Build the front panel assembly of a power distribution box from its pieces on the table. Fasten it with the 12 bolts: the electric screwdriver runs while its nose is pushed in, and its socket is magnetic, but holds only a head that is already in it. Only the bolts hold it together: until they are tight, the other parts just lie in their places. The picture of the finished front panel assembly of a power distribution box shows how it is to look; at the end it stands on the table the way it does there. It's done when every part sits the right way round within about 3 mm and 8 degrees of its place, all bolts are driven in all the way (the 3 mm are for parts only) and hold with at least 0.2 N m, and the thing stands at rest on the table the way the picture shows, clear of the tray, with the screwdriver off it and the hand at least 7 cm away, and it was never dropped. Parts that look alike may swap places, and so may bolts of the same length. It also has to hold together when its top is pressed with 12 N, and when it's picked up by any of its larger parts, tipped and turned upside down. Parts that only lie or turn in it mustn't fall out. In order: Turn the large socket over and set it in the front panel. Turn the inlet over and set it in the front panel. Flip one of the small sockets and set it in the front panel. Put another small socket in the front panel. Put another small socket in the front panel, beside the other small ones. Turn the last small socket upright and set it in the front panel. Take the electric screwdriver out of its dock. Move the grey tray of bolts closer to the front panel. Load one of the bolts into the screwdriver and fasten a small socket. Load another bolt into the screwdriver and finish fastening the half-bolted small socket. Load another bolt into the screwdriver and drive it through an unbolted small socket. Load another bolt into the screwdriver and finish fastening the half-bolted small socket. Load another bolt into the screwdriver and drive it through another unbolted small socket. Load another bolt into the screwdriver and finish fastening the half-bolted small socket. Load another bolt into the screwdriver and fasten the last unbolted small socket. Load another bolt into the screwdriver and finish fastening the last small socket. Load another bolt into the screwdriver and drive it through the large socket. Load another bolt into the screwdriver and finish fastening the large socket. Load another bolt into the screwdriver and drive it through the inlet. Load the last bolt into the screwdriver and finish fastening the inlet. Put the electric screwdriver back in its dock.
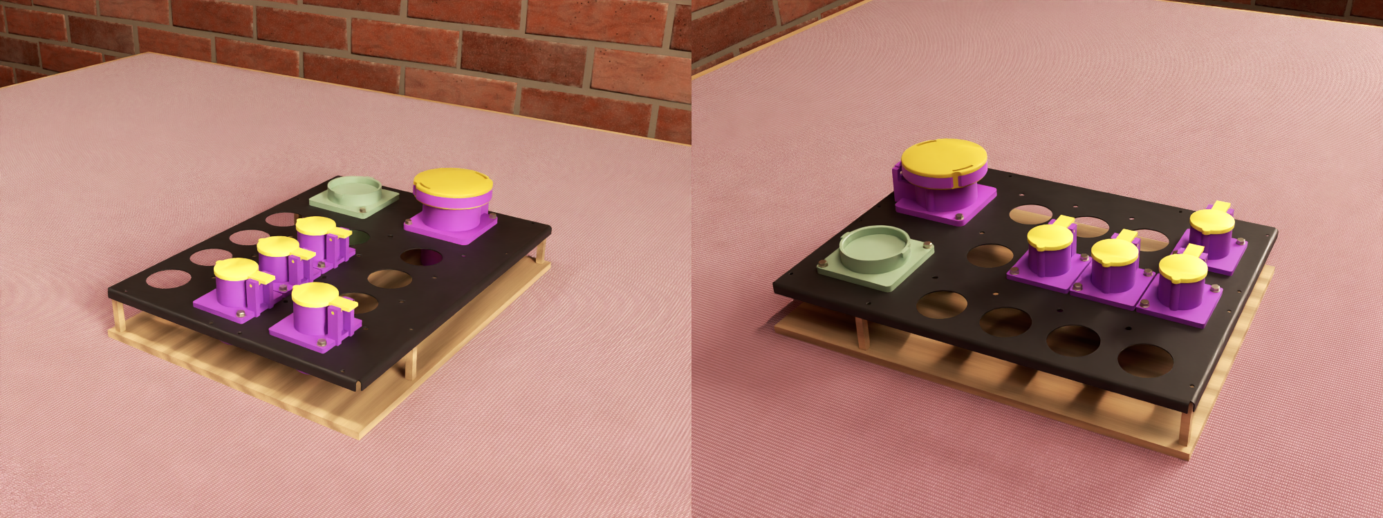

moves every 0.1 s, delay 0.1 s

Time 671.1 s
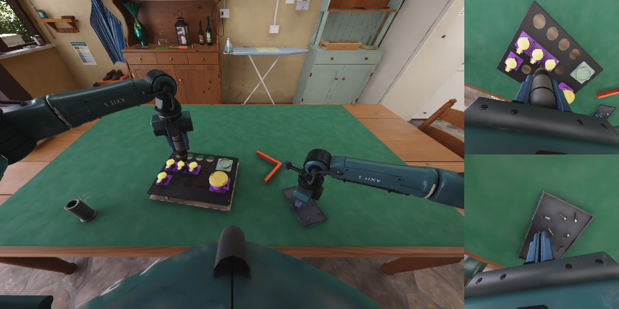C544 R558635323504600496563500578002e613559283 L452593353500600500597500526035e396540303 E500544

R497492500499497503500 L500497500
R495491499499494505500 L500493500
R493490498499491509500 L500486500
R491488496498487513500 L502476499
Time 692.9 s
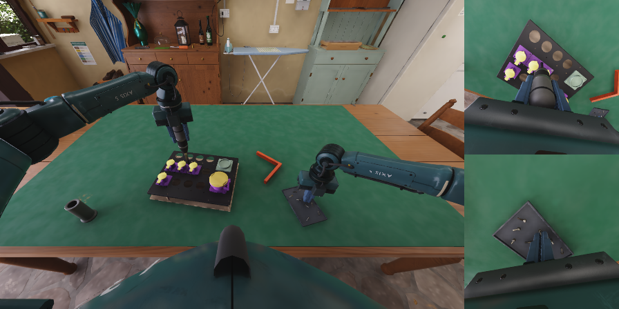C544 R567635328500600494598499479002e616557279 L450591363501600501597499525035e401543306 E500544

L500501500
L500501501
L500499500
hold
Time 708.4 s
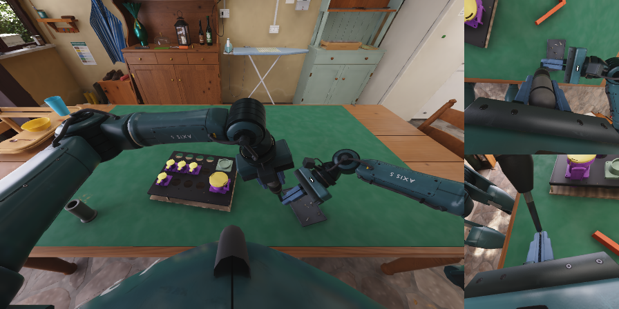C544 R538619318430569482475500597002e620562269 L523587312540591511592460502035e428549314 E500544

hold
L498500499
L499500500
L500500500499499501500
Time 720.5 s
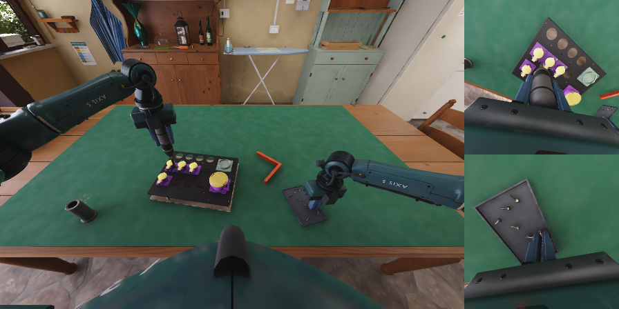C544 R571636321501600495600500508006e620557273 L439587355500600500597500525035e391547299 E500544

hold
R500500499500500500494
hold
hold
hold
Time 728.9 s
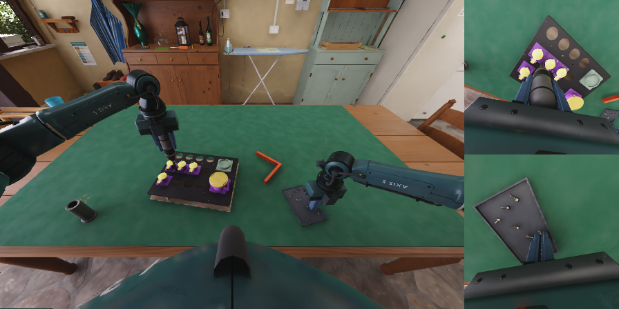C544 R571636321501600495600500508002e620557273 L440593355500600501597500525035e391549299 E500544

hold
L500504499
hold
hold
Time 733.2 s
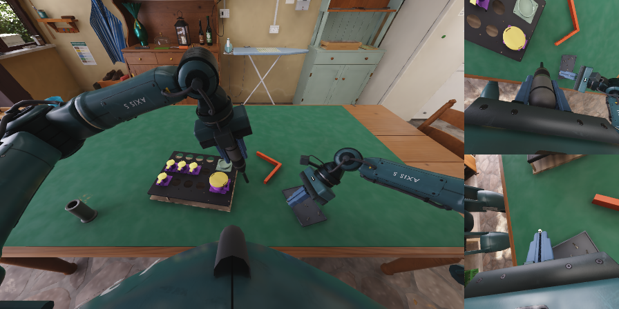C544 R543622318439577483495518598002e621561269 L504574320532594509594467507035e416545312 E500544

R490495499510487511500 L535511481502503495500
R493497499508490508500 L527513487502502496500
R494498499505494506500 L520512492501501497500
R496499499503497503500e500499501 L512509497
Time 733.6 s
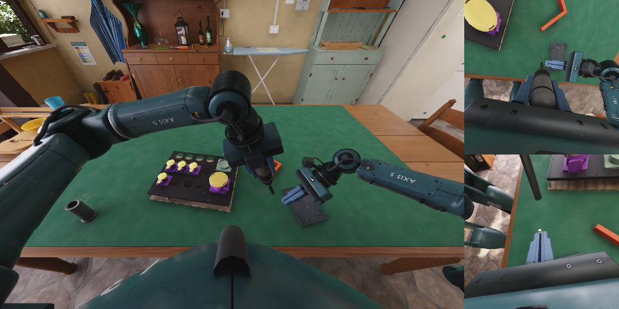C544 R539620318431570481477503597002e620563269 L518579313538592510592461503035e425548314 E500544

L506507500
L502504501
hold
L500499500501501499500
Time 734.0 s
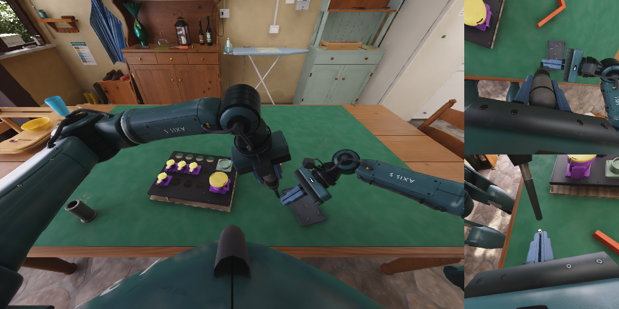C544 R538620317430569482475500597002e620562269 L521582313539592510592461503035e427549314 E500544

hold
hold
hold
hold
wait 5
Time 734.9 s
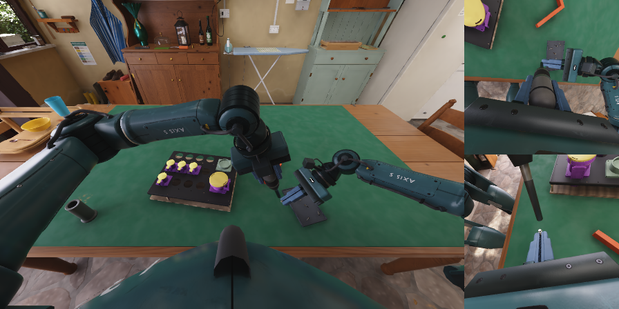C544 R538620317430569482475501597002e620562269 L521582313540591511592460502035e426549314 E500544

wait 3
L500499499
L503502498500499500500
L506506497
L507509497
L505508498
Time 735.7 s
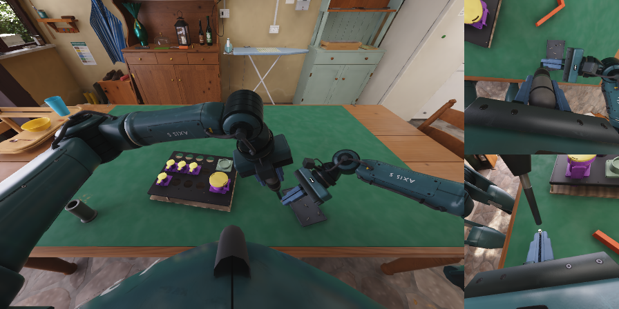C544 R538620317430569482475501597002e620562269 L523584312539591511592460503035e428550314 E500544

L503506499
R500499500 L502503500
L502502500
L501501500
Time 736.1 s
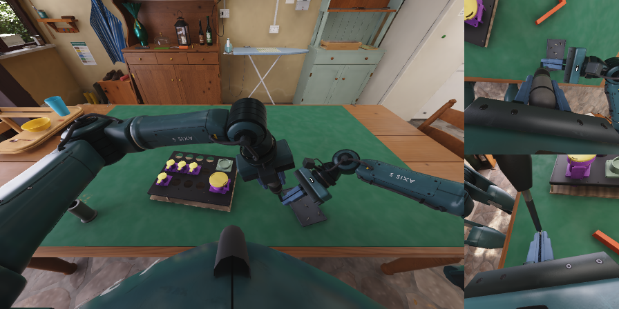C544 R538619317430569482475501597002e620562269 L524586312539591511592460503035e429551314 E500544

L500500500
L499500500
L498500500
hold
L499501499
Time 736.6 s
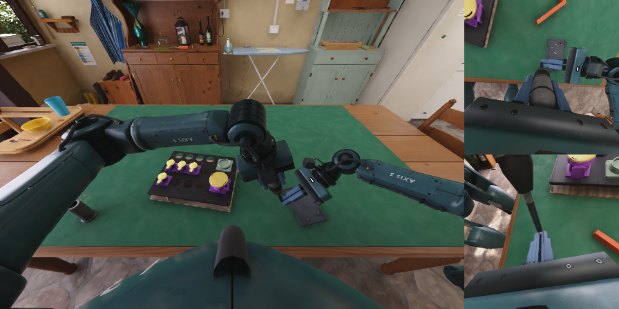C544 R538619317430569482475501597002e620562269 L524587312540591511591460503035e428552314 E500544

L499501500
L499500500500500501500
L500500500499499501500
L498500499497493498500
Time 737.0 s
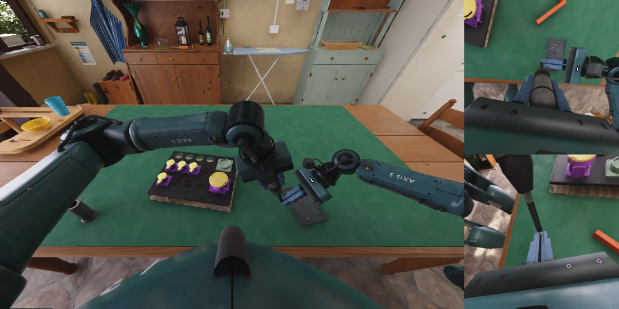C544 R538620317430569482475501597002e620562269 L523587312540591511591460503035e428552314 E500544

R501499500 L496501499495487495500
L495502499494484493500
L496502499493483494500
L496501499492483495500
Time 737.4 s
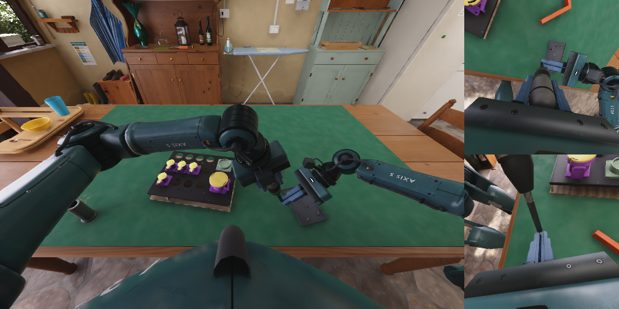C544 R538619317430569482475500597001e620562269 L522588312545588512585453523035e424556313 E500544

L497501499492483495500
L498500499492483496500
L499499500491483497500
L500499500491484498500
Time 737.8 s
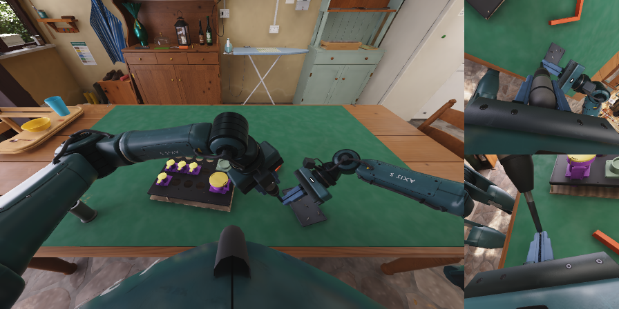C544 R538619317430569482475501597002e620562269 L522588311548586513573452548035e422560311 E500544

L500499500491484498500
L500499500491484498500
L500499500491484498500
L500499500491483498500
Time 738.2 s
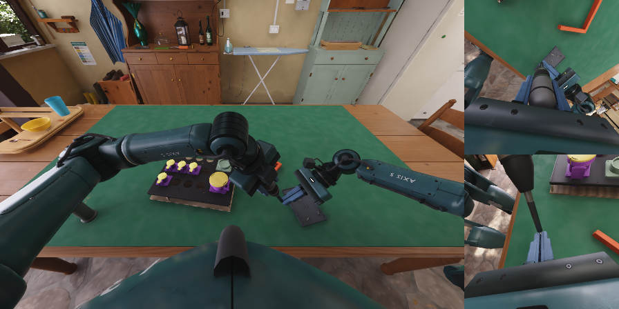C544 R538619317430569482475501597001e620562269 L522588312548587513557458570035e423562311 E500544

L500499500491483498500
L500500500491484498500
L500500500492485498500
L499499500495490499500
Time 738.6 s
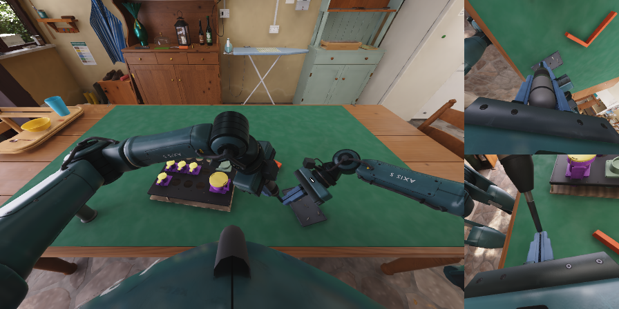C544 R538619317430569482475501597001e620562269 L522588312548587513537466587035e424564310 E500544

hold
hold
L500500500500500500500
hold
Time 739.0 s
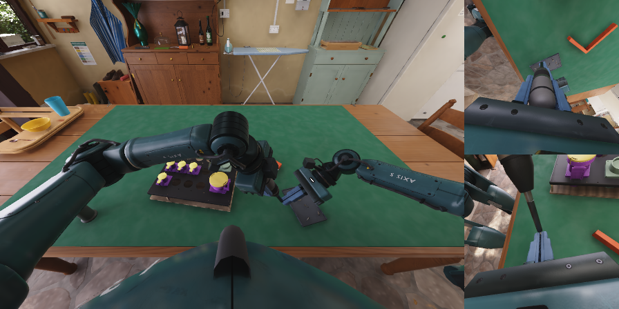C544 R538619317430569482475501597002e620562269 L522588312548587513531469590035e424564310 E500544

hold
hold
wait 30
R500500500500500501515
R500500500500500501507
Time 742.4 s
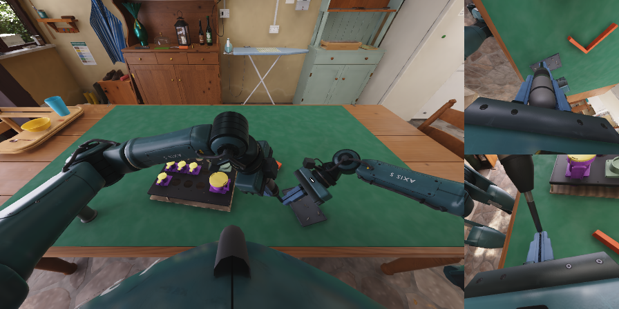C544 R538619317430569482475500597002e620562269 L522588312548587513531469590035e424564310 E500544

hold
hold
hold
R501499500
R504498501499500498500 L499497499
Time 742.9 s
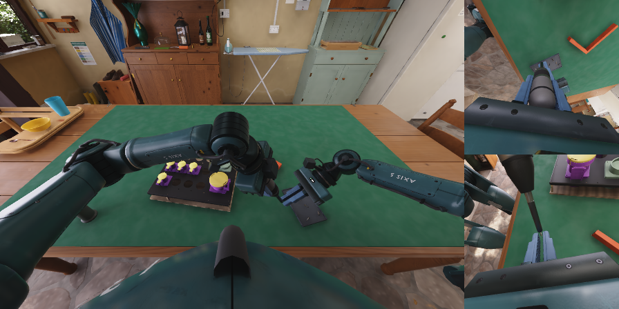C544 R538619317429568482475500597008e620562269 L522589312548587513531469590035e424564310 E500544

R507498502498502496500 L498496499
R510500502497505493500 L496494500
R514502502496507489500 L494491501500501500500
R516503502495509485500 L489488502501503502500
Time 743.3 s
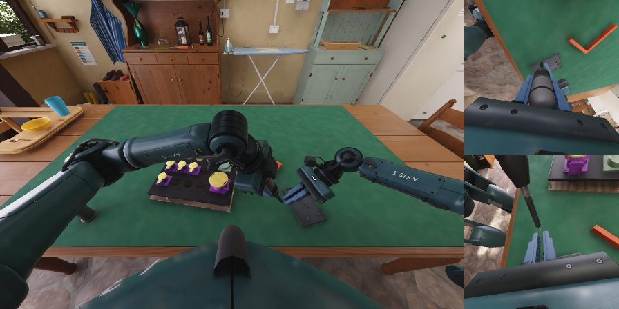C544 R542619318434573482480505598008e621560269 L521587312548587513531469590035e423563310 E500544

R518505502495512482500 L481485505502505503500
R520508502495515479500 L473482508503507505500
R521509502495517478500 L465482512503509507500
R521509503496518478500 L459484516503511508500
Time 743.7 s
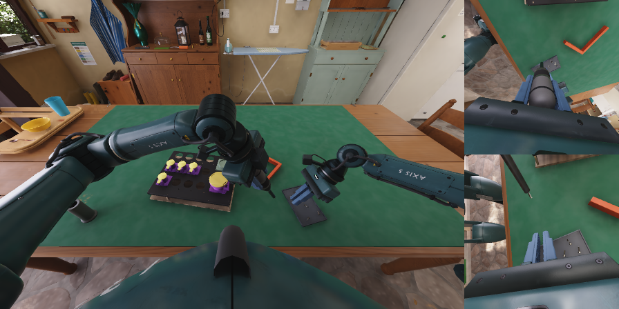C544 R550622319453587487502515599008e622557269 L512581314544589512541469586035e416557310 E500544

R520508503497518478500 L454487519503513509500
R520508503498518478500 L451490521504514510500
R520508503499518479500 L450493522503514510500
R519508502501518481500 L451496522503514510500
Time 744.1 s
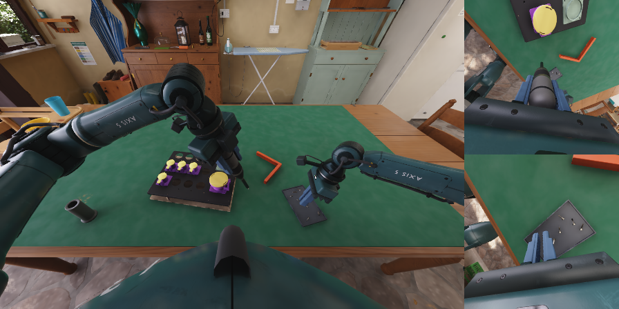C544 R559625320480598492532514594008e621556272 L492576322533594509560472575035e403552306 E500544

R516509502502516484500 L451497523502514510500
R513510501501512487500 L451499522502515510500
R510511501501508491500 L451500522501515509500
R507510500501505494500 L450501521501515509500
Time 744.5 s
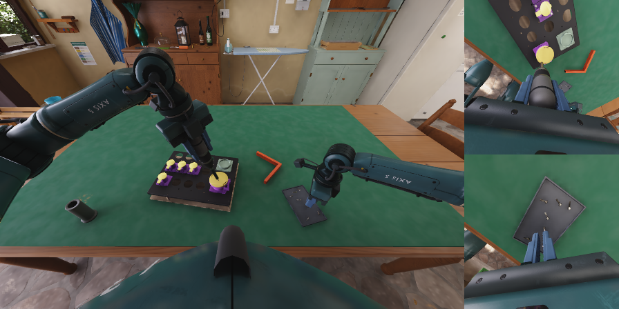C544 R565629321501600496553503585008e619557274 L472576331521598505578480559035e394549301 E500544

R503508499501503497500e498499503 L449502521501515509500e482489488
R501505499500501499500 L450504520500515509500e483485488
L454506520500514509500
L459509518500513508500
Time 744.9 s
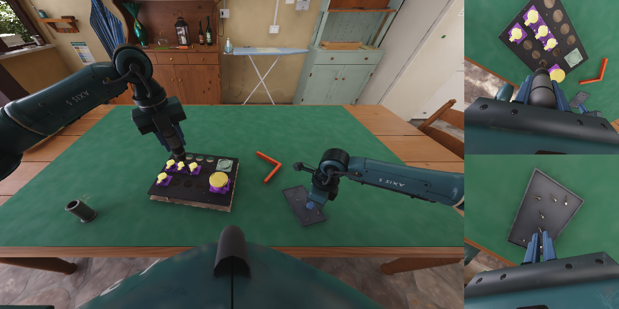C544 R567631321505600497556500583008e619557275 L450576340509600502591491541035e387544296 E500544

L466513515499511506500
L474516511499508505500
L484515508500505504500
L492512505500503502500
